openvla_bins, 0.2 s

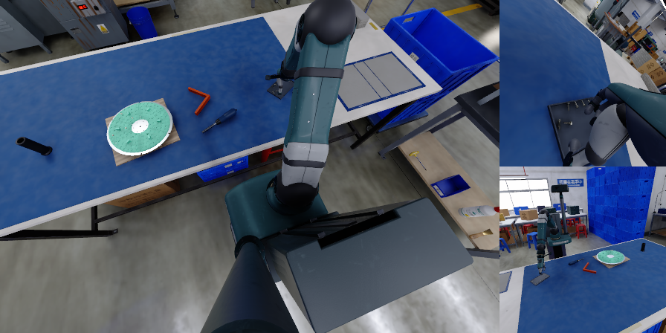R 154 -415 881, 0 38 92, 8 -92 38, 31, tips 16 14 110, 16 77 109, 6 43 74. Base. Camera 707, 0 -36 -93

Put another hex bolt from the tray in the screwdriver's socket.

129 127 130 129 128 128 43 129 134 128 128 122 128 128 128 128 128 128 128
